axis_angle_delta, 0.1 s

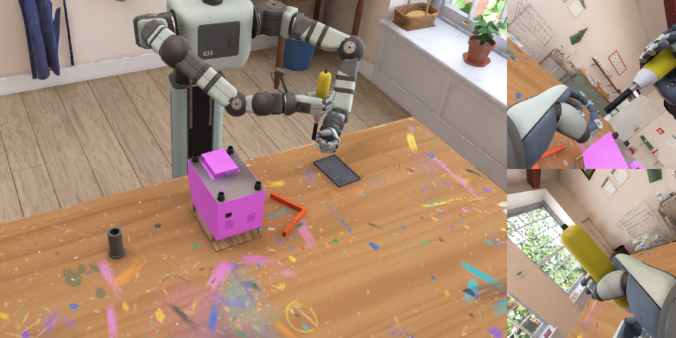R 576 185 391, -35 94 3, 94 35 0, 0, tips 12 46 97, 18 39 104, 4 34 101, -10 35 100. L 587 153 235, 24 -95 21, -97 -24 0, 0, tips 15 -34 90, 17 -44 92, 6 -37 53, -8 -36 47. Base. Camera 1753 -579 1218, -71 32 -63, 37 93 7

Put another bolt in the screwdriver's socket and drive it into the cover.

right position: 0.1 -0.1 0.0; rotation: -0.94 -0.33 0.03 0.3; gripper: 0.0; thumb: 0.5 1.8 -1.1; index: -0.2 -1.7 -1.0; middle: 0.1 -0.2 -0.1; ring: 0.1 -0.2 -0.1
left position: 0.0 0.0 0.0; thumb: 0.1 -0.5 -0.3; index: 0.0 0.5 -0.3; middle: 0.0 0.0 0.0; ring: 0.0 0.0 0.0
base: 0.0 0.0 0.0
